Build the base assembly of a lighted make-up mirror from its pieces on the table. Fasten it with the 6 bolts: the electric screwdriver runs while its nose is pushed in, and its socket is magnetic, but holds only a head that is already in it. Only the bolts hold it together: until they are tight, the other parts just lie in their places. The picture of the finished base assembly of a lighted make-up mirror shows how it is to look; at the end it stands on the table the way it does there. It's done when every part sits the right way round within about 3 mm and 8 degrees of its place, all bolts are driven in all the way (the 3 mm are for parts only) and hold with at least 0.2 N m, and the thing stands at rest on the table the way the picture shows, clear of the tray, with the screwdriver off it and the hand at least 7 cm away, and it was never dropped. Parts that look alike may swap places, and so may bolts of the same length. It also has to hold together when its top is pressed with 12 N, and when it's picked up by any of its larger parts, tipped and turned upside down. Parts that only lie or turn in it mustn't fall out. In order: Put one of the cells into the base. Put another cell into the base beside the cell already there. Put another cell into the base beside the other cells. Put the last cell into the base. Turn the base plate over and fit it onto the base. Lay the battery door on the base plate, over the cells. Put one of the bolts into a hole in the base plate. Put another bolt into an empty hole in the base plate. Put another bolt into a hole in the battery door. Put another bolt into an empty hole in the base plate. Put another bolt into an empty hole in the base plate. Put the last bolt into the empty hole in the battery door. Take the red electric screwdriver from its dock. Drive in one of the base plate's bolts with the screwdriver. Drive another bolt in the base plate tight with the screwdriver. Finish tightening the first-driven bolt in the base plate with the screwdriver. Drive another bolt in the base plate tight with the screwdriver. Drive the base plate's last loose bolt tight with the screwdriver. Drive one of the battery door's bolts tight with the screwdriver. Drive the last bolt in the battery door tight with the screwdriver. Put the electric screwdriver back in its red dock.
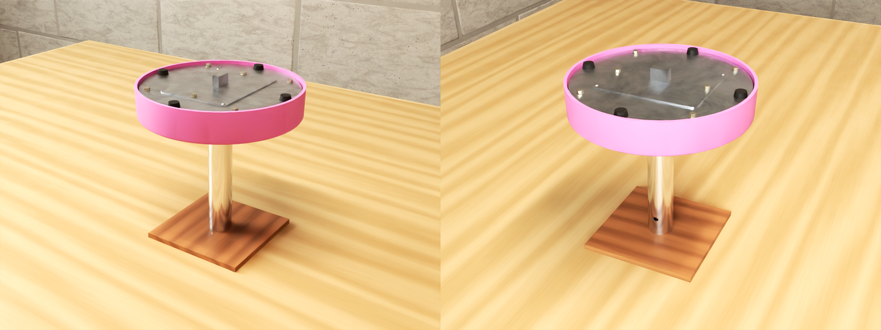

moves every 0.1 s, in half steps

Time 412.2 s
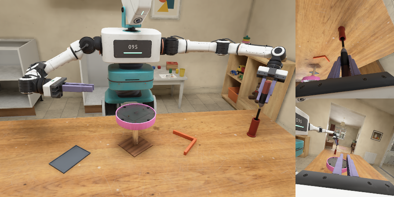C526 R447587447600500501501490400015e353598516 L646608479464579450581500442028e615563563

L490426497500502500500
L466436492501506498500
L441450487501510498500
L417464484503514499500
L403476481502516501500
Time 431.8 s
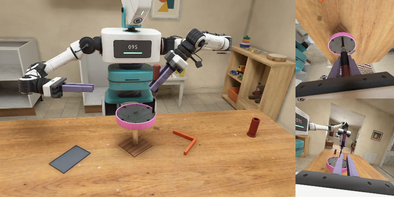C526 R446587447600500501501490400015e353598516 L506586452438578490516500401028e596549514

L500504500
L500506500
L500508500
hold
L500508500
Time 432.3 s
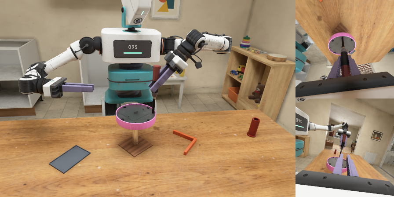C526 R446587447600500501501490400015e353598516 L506587452438578490516500401028e597550514

hold
L500506500
hold
L500506500
hold
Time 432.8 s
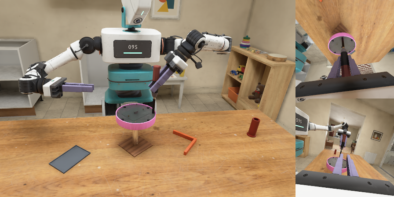C526 R446587447600500501501490400015e353598516 L506587452438577490516500401028e597550514

L500506500
L500508500
hold
hold
hold
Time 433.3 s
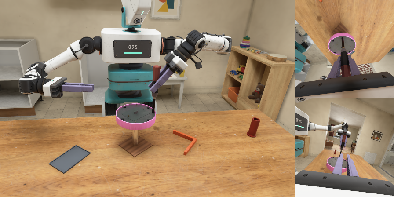C526 R446587447600500501501490400015e353598516 L506587452438577490516500401028e597550514

hold
L500508500
hold
hold
hold
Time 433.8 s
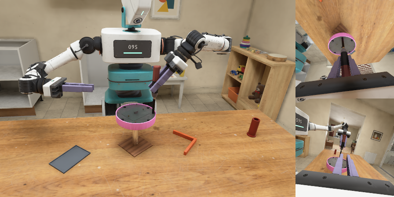C526 R446587447600500501501490400015e353598516 L506588452438577490516500401028e597550514

hold
hold
L501508498
L502508497
hold
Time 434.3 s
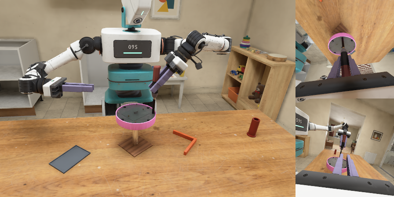C526 R446587447600500501501490400015e353598516 L506588452437577490516500401028e597550514

L503508499
hold
L503510502
hold
L501510503
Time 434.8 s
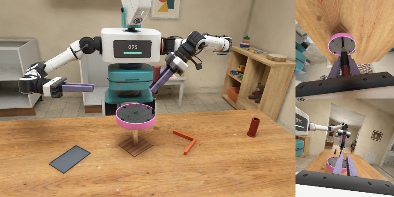C526 R446587447600500501501490400015e353598516 L506588452437577489516499401028e597551515

L499510502
L499510502
L500510500
L499510497
hold
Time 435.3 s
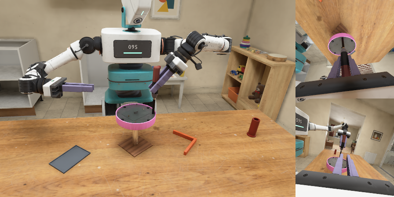C526 R446587447600500501501490400015e353598516 L506588452438577490516500401028e597551514

hold
L500508500
hold
hold
L500500500
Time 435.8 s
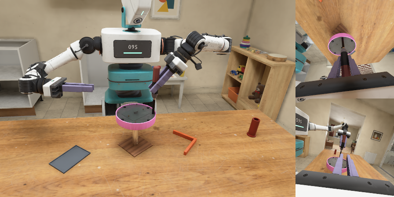C526 R446587447600500501501490400015e353598516 L506588452438577490516500401028e597550514

L500488500
L498476499
L496462500
L484464500
L457482498
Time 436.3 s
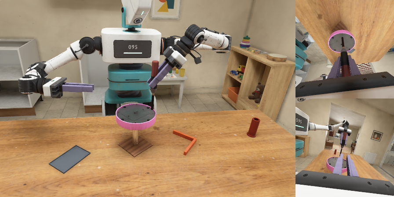C526 R447587447600500501501490400015e353598516 L503582452438578490516500401028e595548513

L435496497e467482469
L422500499
L417500501
L416500502500500500500
L418500499e446480465
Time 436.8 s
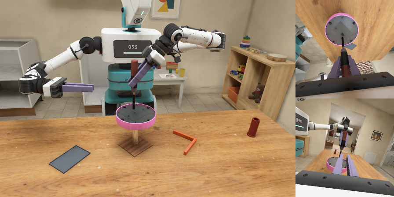C526 R447587447600500501501490400015e353598516 L481582452438578490516500401028e584544503

L420500498498498499500
L429500499
L447498500500500500500
L469498498
L488498500
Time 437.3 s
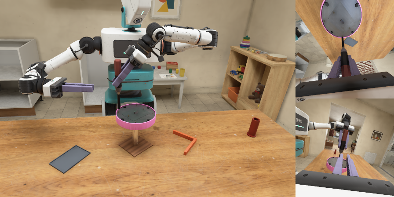C526 R446587447600500501501490400015e353598516 L466583451439579490516500401028e572541496

hold
L502498501
hold
hold
hold
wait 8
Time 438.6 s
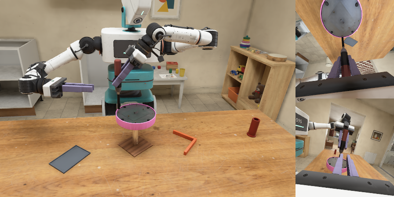C526 R447587447600500501501490400015e353598516 L466583451439578490516500401028e572541496

hold
hold
hold
hold
hold
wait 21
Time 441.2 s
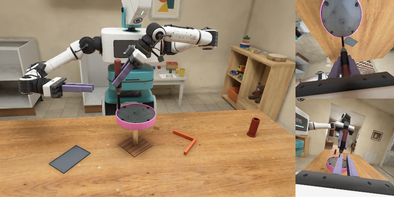C526 R446587447600500501501490400015e353598516 L466583451439578490516500401028e572541496

hold
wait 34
L500500500
L497504501
L496506500
L497506501
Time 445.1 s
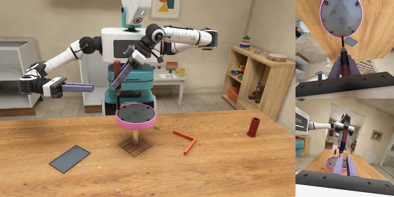C526 R446587447600500501501490400015e353598516 L466584451439578490516500401028e571541496

L500506500
L502506501
L502506501
L500506500
L500504500
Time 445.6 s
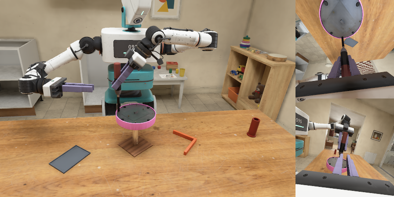C526 R447587447600500501501490400015e353598516 L466586451439578490516500401028e572542496

L500504500
L500506500
L500508500
hold
L500508500
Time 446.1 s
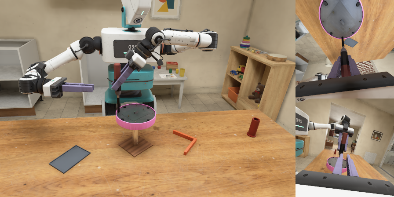C526 R447587447600500501501490400015e353598516 L466587451439578490516499401028e572543496

hold
L501508503
L500508504
L501510503
hold
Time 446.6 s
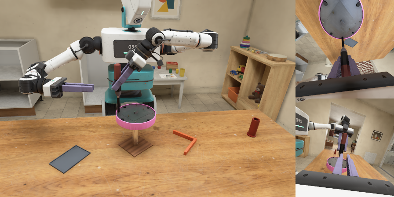C526 R447587447600500501501490400015e353598516 L466587451438578489516499401028e572543496

L499510502
hold
L501510503
L501512503
L500512500
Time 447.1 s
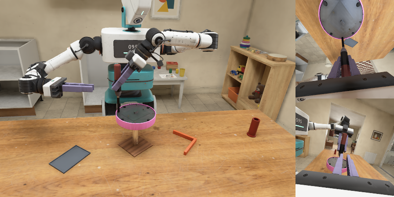C526 R447587447600500501501490400015e353598516 L466587451438578489516499401028e573543496

hold
hold
L500512500
hold
hold
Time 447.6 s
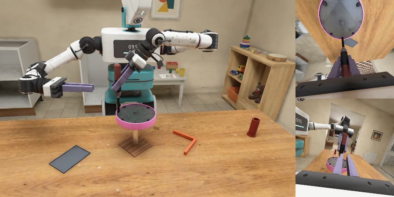C526 R447587447600500501501490400015e354598516 L466587451438578489516499401028e572544496

hold
hold
hold
hold
hold
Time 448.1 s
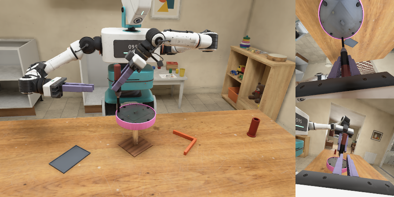C526 R447587447600500501501490400015e353598516 L466587451438578489516499401028e572544496

L501510503
L501510505
hold
L500512504
hold
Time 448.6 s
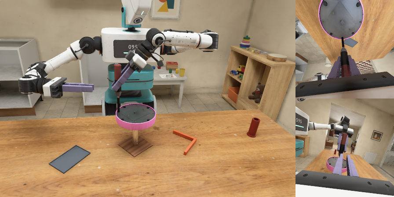C526 R447587447600500501501490400015e353598516 L466587451438578489516499401028e573544496

hold
L501514503
hold
L501512503
hold
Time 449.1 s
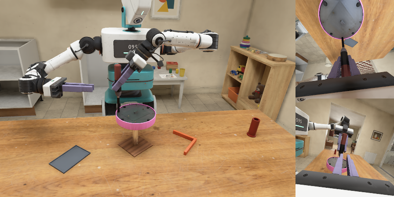C526 R447587447600500501501490400015e353598516 L466587451438578489516499401028e573544496

hold
hold
L499512502
hold
hold
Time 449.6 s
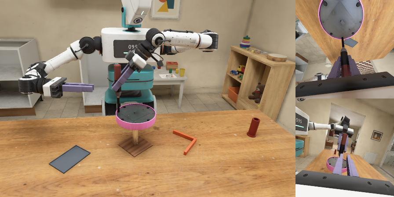C526 R447587447600500501501490400015e353598516 L466587451438578489516499401028e572544496

L501512503
hold
hold
L500512500
hold
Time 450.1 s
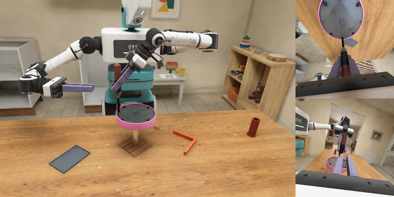C526 R446587447600500501501490400015e353598516 L466587451438578489516499401028e572544496

L500514500
hold
L500512500
hold
hold
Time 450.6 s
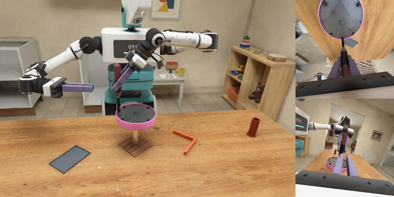C526 R447587447600500501501490400015e353598516 L466587451438578489516499401028e572544496

hold
hold
L501510503
hold
L501512503
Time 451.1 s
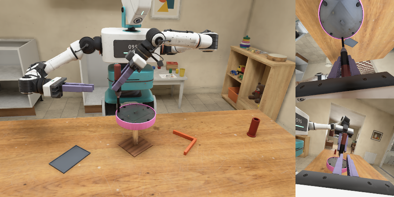C526 R447587447600500501501490400015e353598516 L466587451438578489516499401028e573544496

hold
hold
hold
Le489596475
L501506503
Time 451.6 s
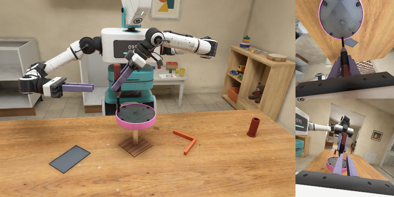C526 R446587447600500501501490400015e353598516 L466587452439578489516498401028e572551494

L503498499
L501492503
L499498502
hold
hold
